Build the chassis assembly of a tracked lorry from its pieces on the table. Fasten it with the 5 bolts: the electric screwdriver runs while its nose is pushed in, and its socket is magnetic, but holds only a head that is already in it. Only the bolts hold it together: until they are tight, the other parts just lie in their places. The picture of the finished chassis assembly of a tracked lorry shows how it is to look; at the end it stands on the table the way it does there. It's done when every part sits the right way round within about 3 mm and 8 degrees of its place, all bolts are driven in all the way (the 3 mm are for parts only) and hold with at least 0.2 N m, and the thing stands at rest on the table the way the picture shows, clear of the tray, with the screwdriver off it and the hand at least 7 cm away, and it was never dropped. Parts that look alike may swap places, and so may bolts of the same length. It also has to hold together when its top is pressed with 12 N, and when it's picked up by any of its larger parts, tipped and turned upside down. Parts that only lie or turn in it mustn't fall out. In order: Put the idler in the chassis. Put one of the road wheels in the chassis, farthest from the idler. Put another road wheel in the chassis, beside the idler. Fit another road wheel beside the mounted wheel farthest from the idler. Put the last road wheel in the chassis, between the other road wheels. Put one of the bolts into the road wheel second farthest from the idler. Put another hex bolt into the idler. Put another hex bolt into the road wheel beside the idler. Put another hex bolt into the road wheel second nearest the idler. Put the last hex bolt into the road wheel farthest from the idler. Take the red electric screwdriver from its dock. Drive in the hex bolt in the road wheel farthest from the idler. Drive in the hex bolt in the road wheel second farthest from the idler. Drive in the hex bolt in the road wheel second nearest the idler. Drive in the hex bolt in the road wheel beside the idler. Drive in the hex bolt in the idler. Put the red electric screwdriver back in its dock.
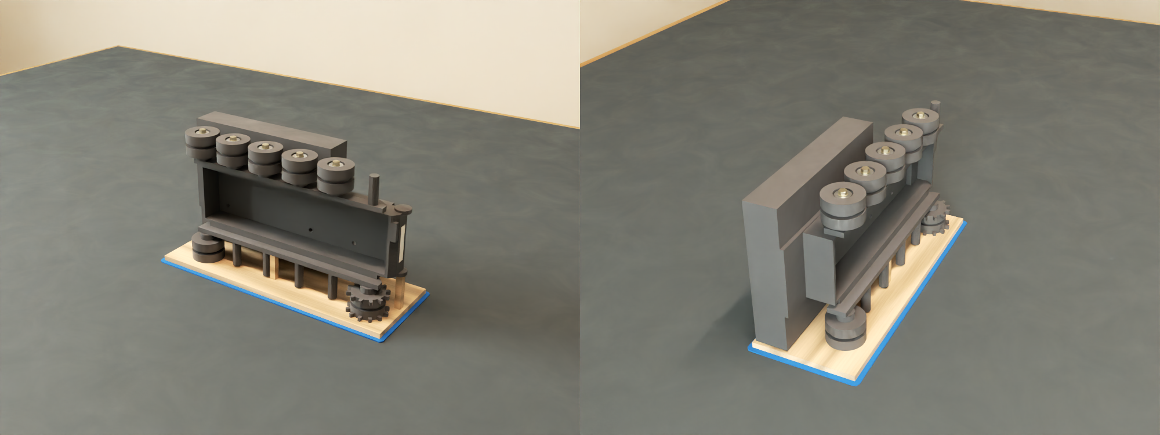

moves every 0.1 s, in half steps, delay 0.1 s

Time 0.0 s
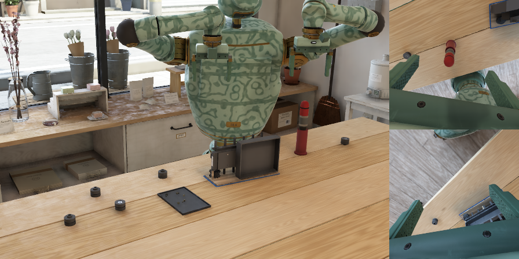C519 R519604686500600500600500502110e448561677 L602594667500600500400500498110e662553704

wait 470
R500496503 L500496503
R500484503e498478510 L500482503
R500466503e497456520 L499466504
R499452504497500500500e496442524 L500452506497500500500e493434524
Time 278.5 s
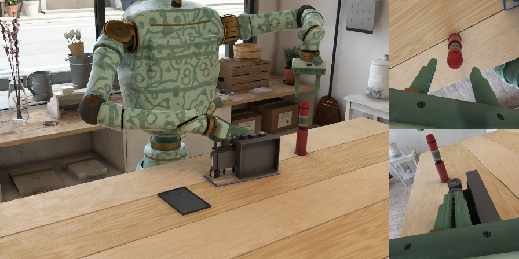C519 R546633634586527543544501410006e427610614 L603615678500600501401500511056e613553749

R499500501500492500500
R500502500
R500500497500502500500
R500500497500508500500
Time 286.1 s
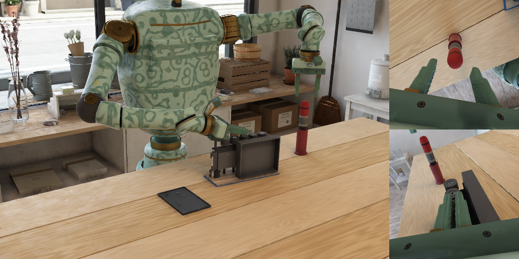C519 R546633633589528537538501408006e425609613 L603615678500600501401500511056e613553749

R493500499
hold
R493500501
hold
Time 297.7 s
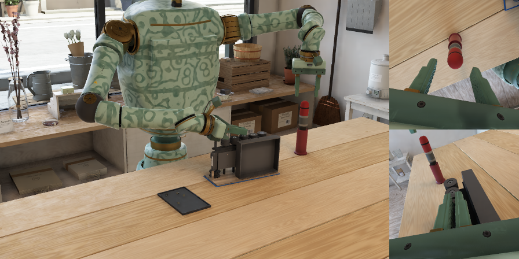C519 R546633632589528537538502408006e425609613 L603615678500600501401500511056e613553749

R500500500
R501500501
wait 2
R501498501
hold
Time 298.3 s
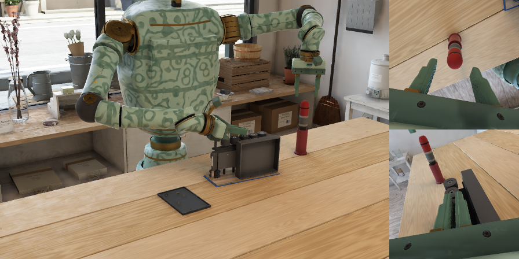C519 R546633632589528537538502407006e425608613 L603615678500600501401500511056e613553749

R499498501
R496500501
R494500503
R493500501
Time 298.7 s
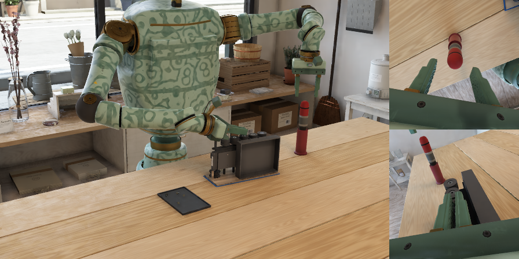C519 R546633632589528537538502408006e425609613 L603615678500600501401500511056e613553749

hold
hold
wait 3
R500502503
R501502504
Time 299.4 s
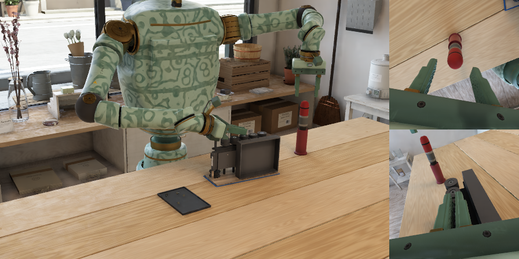C519 R545633633589528537538502408006e424609613 L603615678500600501401500511056e613553749

R501500504
hold
hold
hold
R500498500
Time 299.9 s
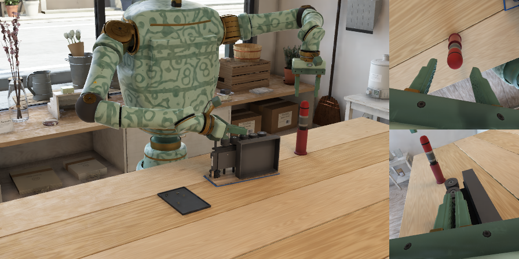C519 R545633633589528537538502408006e425609613 L603615678500600501401500511056e613553749

R500500500
hold
R499500499
R496500499
hold
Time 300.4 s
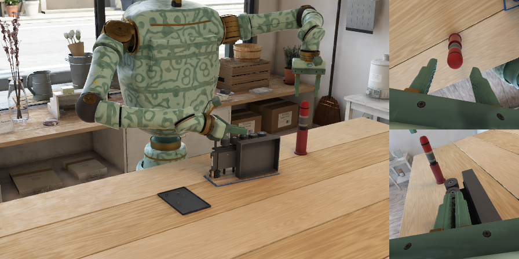C519 R545633633589528537538502407006e425609613 L603615678500600501401500511056e613553749

hold
R494500500
R493500501
R496500501
R499500501
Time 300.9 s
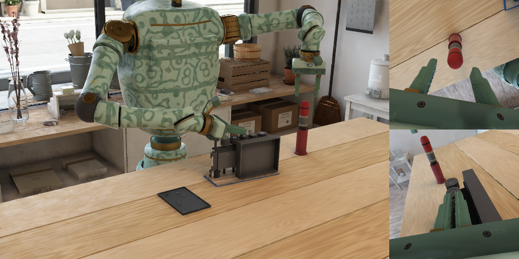C519 R545633633589528537538502408006e424609613 L603615678500600501401500511056e613553749

R501500501
R503500500
R503500500
R506500500
R504500499
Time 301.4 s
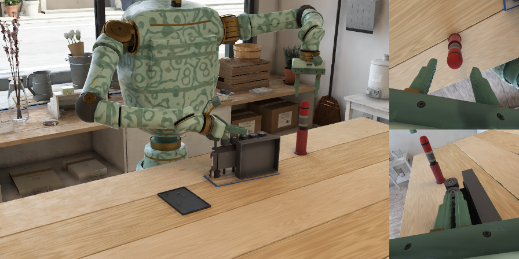C519 R545633633589528537538502407006e425608613 L603615678500600501401500511056e613553749

R500500500
R497498500
R497500500500504500500
hold
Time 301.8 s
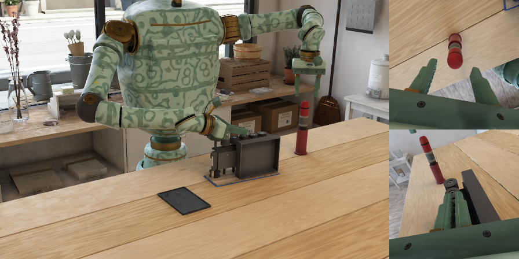C519 R546633632589528537538502407006e425608613 L603615678500600501401500511056e613553749

hold
R499502501501502499500
R499502499
R496500499
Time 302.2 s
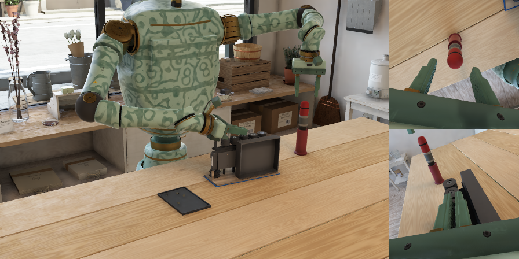C519 R546633632589528535536502407006e425608613 L603615678500600501401500511056e613553749

R493500499
R493500499
R493502499
hold
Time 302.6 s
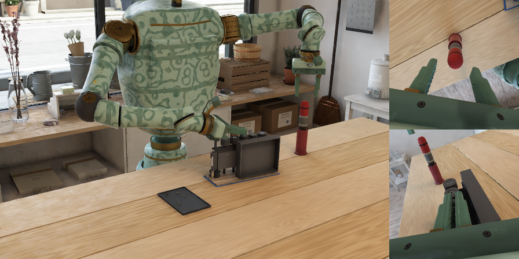C519 R545633632589528535536502407006e424608613 L603615678500600501401500511056e613553749

R497500500
hold
R500500500
hold
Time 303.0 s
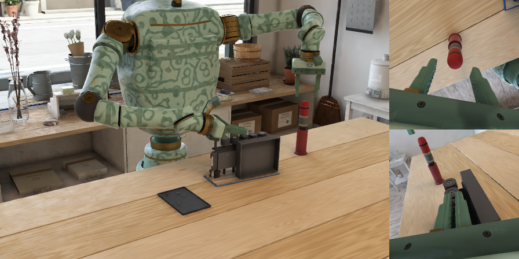C519 R545633632589528535536502407006e424608613 L603615678500600501401500511056e613553749

R503500500499502499500
hold
R501498501501502499500
R500500500501504499500
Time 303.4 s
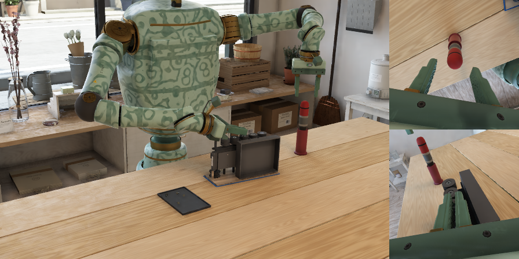C519 R546633632590528534535501406006e424608613 L603615678500600501401500511056e613553749

R499500501
hold
R496500504
R496502504
